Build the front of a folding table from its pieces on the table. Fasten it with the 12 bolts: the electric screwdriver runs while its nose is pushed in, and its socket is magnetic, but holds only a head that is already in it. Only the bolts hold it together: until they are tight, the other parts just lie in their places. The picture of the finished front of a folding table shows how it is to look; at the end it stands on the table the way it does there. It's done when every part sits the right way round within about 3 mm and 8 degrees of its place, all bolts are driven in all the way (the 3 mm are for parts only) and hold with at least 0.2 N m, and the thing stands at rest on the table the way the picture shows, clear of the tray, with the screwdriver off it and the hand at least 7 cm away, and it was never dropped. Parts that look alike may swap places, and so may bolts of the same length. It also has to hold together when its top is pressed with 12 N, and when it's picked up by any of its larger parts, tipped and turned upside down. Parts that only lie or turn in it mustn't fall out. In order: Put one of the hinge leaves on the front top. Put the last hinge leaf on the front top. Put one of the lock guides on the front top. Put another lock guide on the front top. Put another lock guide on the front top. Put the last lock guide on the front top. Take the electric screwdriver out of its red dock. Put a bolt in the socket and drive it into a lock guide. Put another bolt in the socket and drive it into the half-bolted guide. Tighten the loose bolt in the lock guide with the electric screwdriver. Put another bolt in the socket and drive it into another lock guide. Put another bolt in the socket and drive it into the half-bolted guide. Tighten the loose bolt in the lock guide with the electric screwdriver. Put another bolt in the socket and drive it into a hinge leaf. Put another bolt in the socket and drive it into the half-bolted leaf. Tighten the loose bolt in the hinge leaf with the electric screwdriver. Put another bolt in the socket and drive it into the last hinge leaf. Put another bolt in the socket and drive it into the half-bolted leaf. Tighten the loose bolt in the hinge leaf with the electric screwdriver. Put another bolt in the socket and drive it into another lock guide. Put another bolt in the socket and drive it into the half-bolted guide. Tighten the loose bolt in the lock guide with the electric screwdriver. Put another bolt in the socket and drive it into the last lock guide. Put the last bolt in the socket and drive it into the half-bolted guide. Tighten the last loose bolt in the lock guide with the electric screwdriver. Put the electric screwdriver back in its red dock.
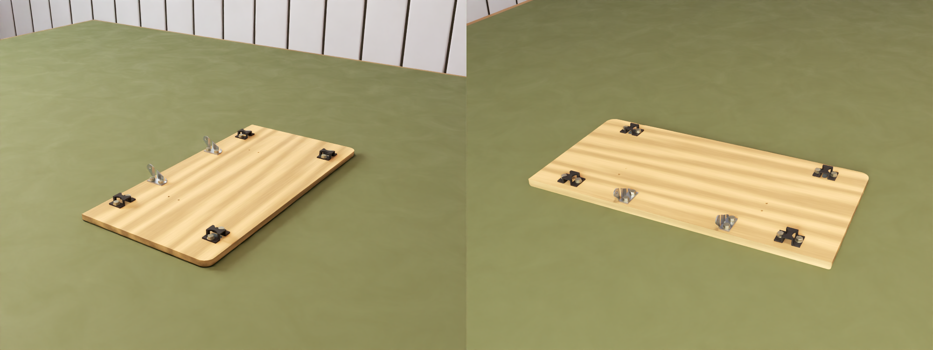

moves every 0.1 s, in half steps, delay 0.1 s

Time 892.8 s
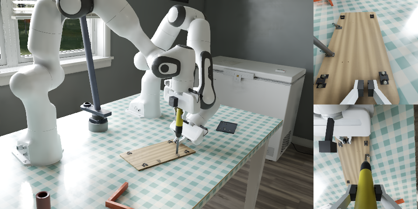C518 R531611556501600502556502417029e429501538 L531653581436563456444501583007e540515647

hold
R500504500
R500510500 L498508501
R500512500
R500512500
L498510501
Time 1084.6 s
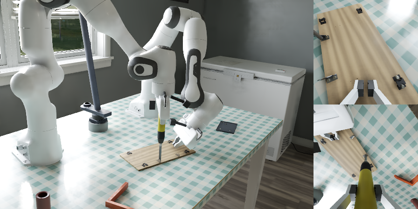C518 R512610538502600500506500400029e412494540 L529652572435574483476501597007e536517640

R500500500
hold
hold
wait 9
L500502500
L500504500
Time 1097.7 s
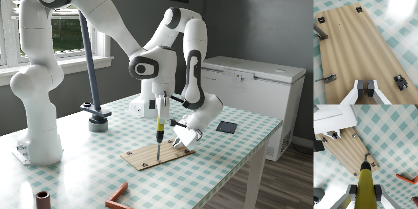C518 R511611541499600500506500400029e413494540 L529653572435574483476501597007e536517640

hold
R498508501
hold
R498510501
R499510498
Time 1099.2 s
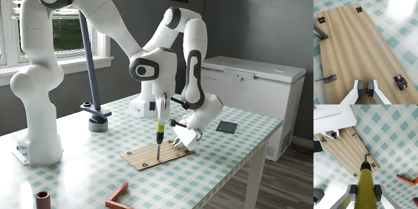C518 R511612541499600500506500400029e414495540 L529653572435574483476501597007e536517640

hold
R498512501
hold
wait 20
R497508500 L501514502
R497502500
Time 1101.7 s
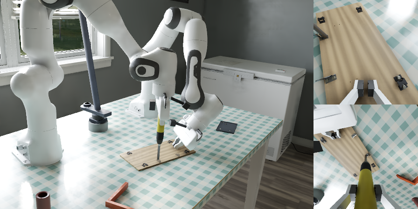C518 R511612541499600500506500400029e414495540 L529653572435574483476501597007e536517640

R499494498
R500486500
R500480500
R498468501
R498464501 L501512502
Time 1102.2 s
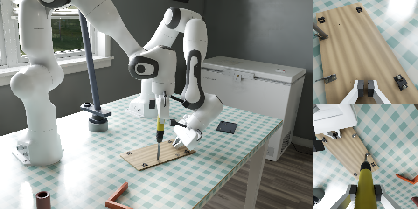C518 R511610541500600500506500400029e412494540 L529653572435574483476501597007e536517640

R500466500 L501510502
R502472499 L501502502
R500478500 L501492502
R500484500 L509480509505496496500
L521468522510490493500
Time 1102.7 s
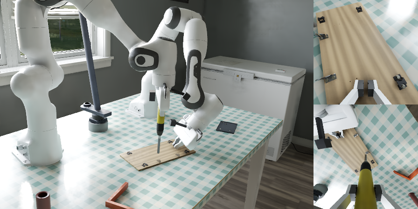C518 R511602541500600500506500400029e407493541 L529653572435574483476501597007e536517640

L542470541516486488500
L564478562521480485500
L577486573522476482500
L579490579522474482500
L576494578522474479500
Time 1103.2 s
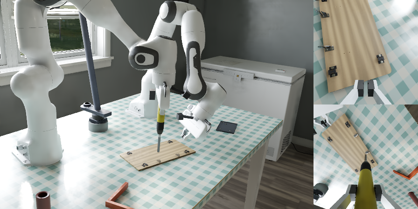C518 R511602541500600500506500400029e407493541 L541647584446583486460490591007e530508648

L576498578522474479500
L575500577520474480500
L579502579518472480500
L579500579516472478500
L579502579516472478500
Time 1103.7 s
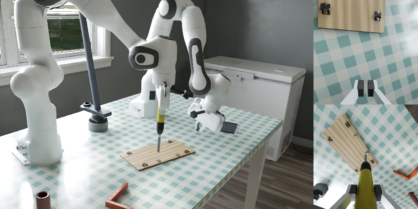C518 R511602541500600500506500400029e407493541 L561646605464593490437484576007e528504655

L578502577514472478500
L577504580514470478500
L577506580514470478500
L577510580511470477500
L571514575509474479500
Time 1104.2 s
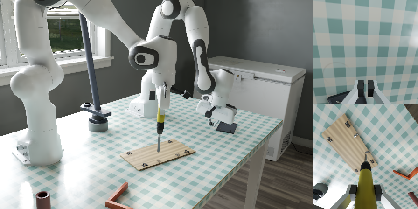C518 R511602541500600500506500400029e407493541 L582646626485599495416489554007e530503659

L563514563509476481500
L545514546507482485500
L528514529503488490500
L513514515503494493500
L506512505
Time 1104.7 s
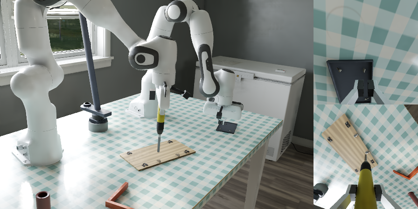C518 R511602541500600500506500400029e407493541 L595649640498600499407499537007e535506658

L502508499
hold
L500502500
hold
hold
hold
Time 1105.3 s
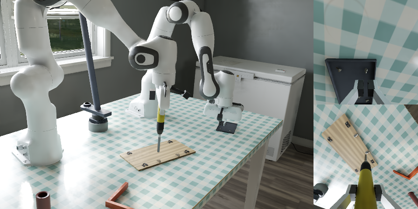C518 R511602541500600500506500400029e407493541 L596651641500600500407500535007e536507657

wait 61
L500502500
L498512501e512506503
L498524501
L500526500e529516506
L500516497
hold
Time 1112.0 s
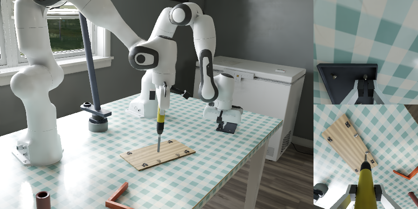C518 R511602541500600500506500400029e407493541 L596656641500600501406500535007e540509657

hold
hold
hold
L500500500
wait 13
L500502500500500500497
hold
hold
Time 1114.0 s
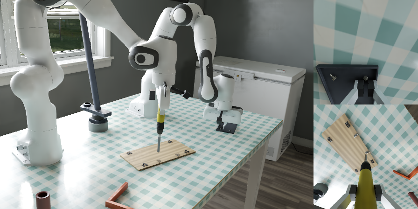C518 R511602541500600500506500400029e407493541 L596656641501600500407500535007e541510657

L500500500500500500497
hold
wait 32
R501498502 L500498500
R502496503500502500500 L500494500
R507492510500504500500 L500488500498500501500
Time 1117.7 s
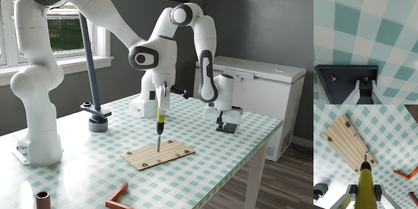C518 R511602541500600500506500400029e407493541 L596656641500600500406500535002e541510657

R514488519500508500500 L499482498497500502500
R523482532500512500500 L491476491494500505500
R535474549500520500500 L476472478485504511500
R546466563499524498500 L463470462479506515500
R553462573500528497500 L449472450474506519500
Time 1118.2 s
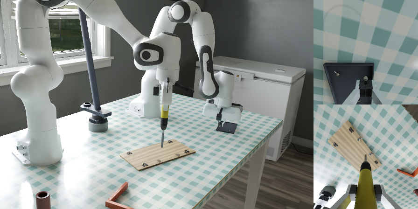C518 R516598548500600500496500400029e409494542 L594651639497600495407499536002e538506662

R556458578500530497500 L442474443471506521500
R557458580502532499500 L441478442469508522500
R554462575502530499500 L442478440469508522500
R547466565502526499500 L443480438469506522500
R537472552502520499500 L443480438468506521500
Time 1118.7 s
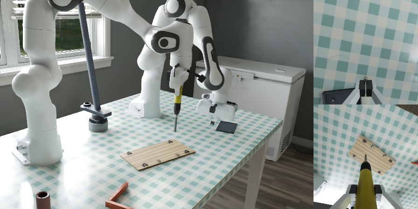C518 R530588568500600500468500405029e419497543 L580645624479593471410494543002e534502668

R527478537502514499500 L441482439468508521500
R519486523500508497500 L444482442468506521500
R509490513502504499500 L443482445468506521500
R505494506500502500500 L442482443465506520500
L441482442465506520500
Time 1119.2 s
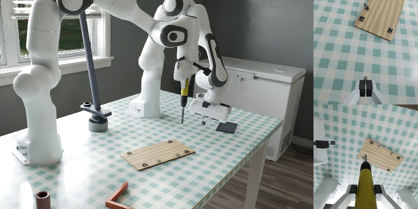C518 R536583577501600500457501410029e425499545 L565640609463577448414492550002e532501668

L441482442467504519500
L442482440467504519500
L444484439466504517500
L444484439466504517500
L446486442468502518500
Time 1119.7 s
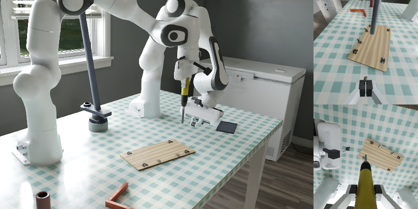C518 R537583577501600500456500410029e425499545 L550635593450552431418495556002e537504666

L454490449472502515500e540526494
R500498500500502500500 L464494460477502512500
L475498471484500509500
L483502480490500507500
L489504488495500504500
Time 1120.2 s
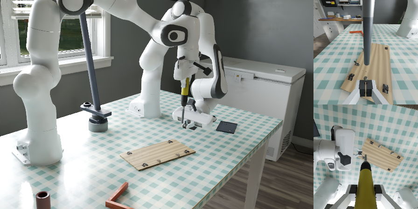C518 R536583577501600500456500410029e425499545 L539633581444529423419499559002e545510664

hold
hold
L500500500
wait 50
R501500502
R504506505500502500500
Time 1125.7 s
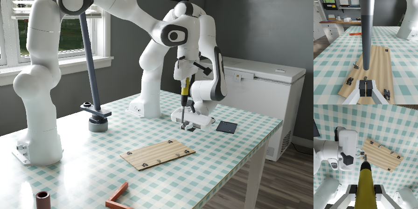C518 R537583577501600500456500410029e425499545 L538633579443527422419499559002e546511663

R507514510500504500500
R509514509500506500500
R506508505
hold
hold
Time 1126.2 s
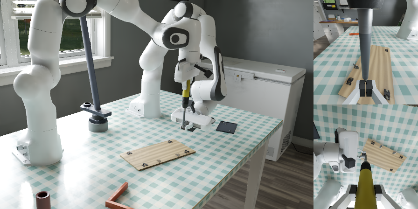C518 R538585579501600500453500412029e428500545 L538633579443527422419499559002e546511663

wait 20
R500500500
R500502500
hold
R500502500500502500500
R500502500500506500500
R500502500500510500500
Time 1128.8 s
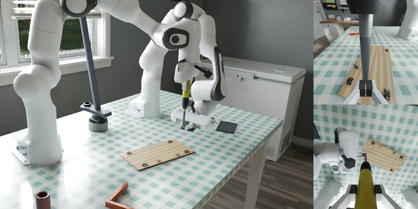C518 R538586579501600500452500412029e428500545 L538633579443527422419499559002e546511663

R500500500500514500500
R500500500500514500500
R500500500500514500500
R498498501500514500500
R500498500500514500500
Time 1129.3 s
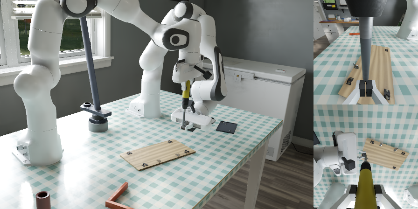C518 R538586579501600500442500418029e428500545 L538633579443527422419499559002e546511663

R501498502500512500500
R501498502500514500500 L500500500
R500498500500514500500
R499498498502514499500
R500498500502512499500
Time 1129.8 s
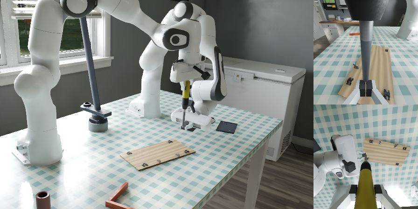C518 R538587579501600499432500427029e428500545 L538633579443527422419499559001e546511663

R500498500500504500500
R500500500500494500500
R500500500502492499500
R500498500500492500500
hold
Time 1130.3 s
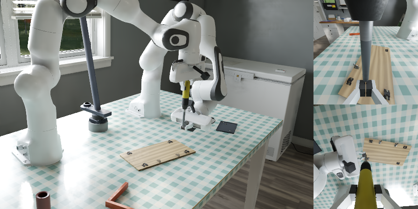C518 R538587579501600500431500428029e428500545 L538633579443527422419499559001e546511663

hold
hold
hold
hold
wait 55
L500500500500500500514
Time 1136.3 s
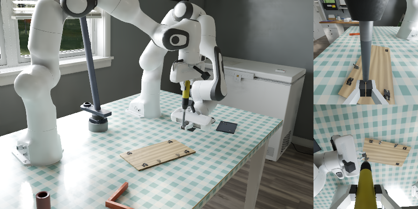C518 R538587579501600500433500426029e428500545 L538633579443527422419499559001e546511663

L500500500500500500511
R500496500
hold
hold
R498498497 L502502503
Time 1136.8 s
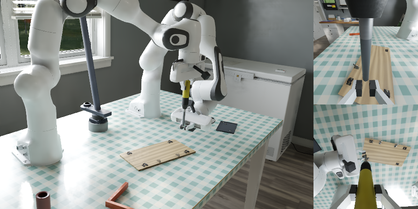C518 R538586579501600500432500426029e428500545 L538633579443527422419499559012e546511663

R494496492 L505502506
R491494487 L509504513500500497500
R480494482500498500500 L508506514504504495500
R460496475 L497516507510508490500
R438502468500496500500 L481526494516512484496
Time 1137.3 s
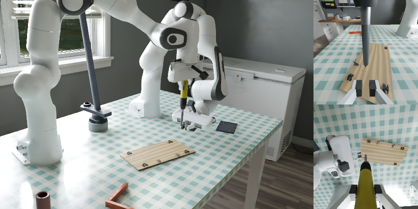C518 R535586576501600500433501426029e425499545 L539634582443530424420500560012e546511664

R417512463 L467530482519514479500
R405518460498496501500 L460530472520516476500
R399522459498496501500 L458526469521518475500
R399524459500494503500 L456526470522518476500
R399526462 L456526470522518476500
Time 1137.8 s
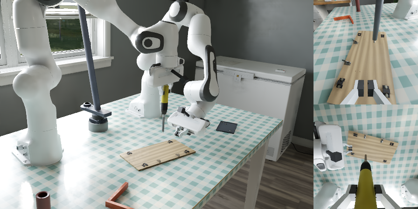C518 R512590566502600500436501423029e405493545 L530642576441553439430503571006e542511656

R400526464498496501500 L459528473521518478500
R399528466498494501500 L467526475519516479500
R402530467 L473526480517514483500
R415530470500496503500 L481524487512510486500
R433528475 L488522494507506490500
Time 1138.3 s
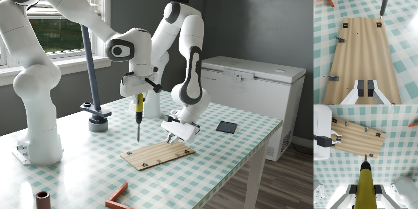C518 R486598556502600500439501420029e381493546 L521649570443572459442501582006e536513646

R458524483498498501500 L495516496504504495500
R479518491 L497510500
R490512497 L501504502
R497508500
hold
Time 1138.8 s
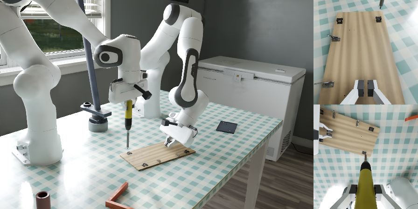C518 R477604552501600499441500420029e374494546 L520652569445574463444500583006e536515642

L500500500
hold
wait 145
R500500500
R502508499e511496487
R500522497e525494477
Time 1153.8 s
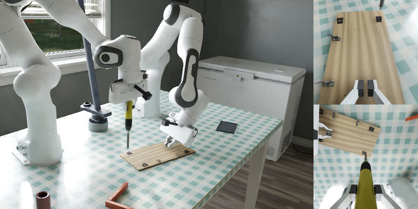C518 R478604552501600499441500420029e374494546 L520652569445574462444500583006e536515642

R500528497
R499518498e519496486
R500504500
hold
hold
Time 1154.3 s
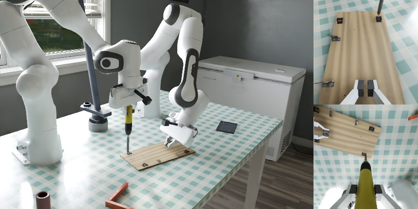C518 R478609552501600499441500420029e379493542 L520652569445574462444500583006e536515642

hold
hold
hold
hold
hold
hold
hold
hold
hold
hold
hold
R500498500502500499500
R499498498
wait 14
R500502500
R500508500
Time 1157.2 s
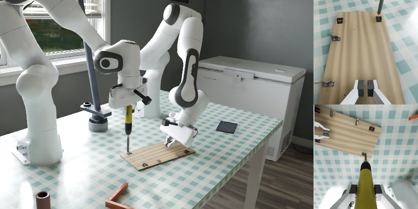C518 R478609552502600500441501420029e379493541 L520652569445574462444500583006e536515642

R500508500
hold
hold
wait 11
R500500500
R500502500
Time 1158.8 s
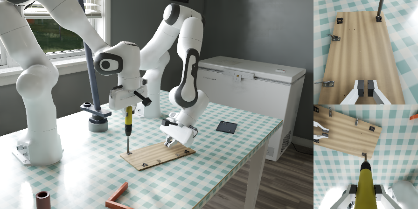C518 R478610552502600500441501420029e380493541 L520652569445574462444500583006e536515642

R500504500
hold
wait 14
L500502500
L500504500
L500506500
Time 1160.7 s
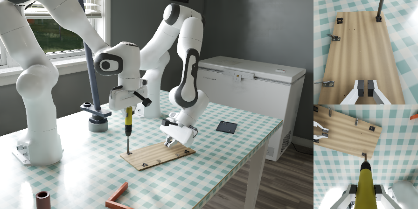C518 R478611552502600500441501420029e380493541 L520652569445574462444501583006e536515642

L500506500
L500506500
L500504500
L500506500
hold
L500504500
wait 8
R500504500 L500506500
R500506500
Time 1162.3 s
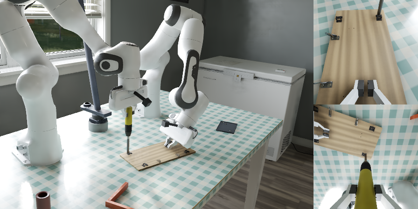C518 R478611552502600500441501420029e380493541 L520653569445574462444501583006e537516642

R500508500
R500510500 L500508500
hold
hold
hold
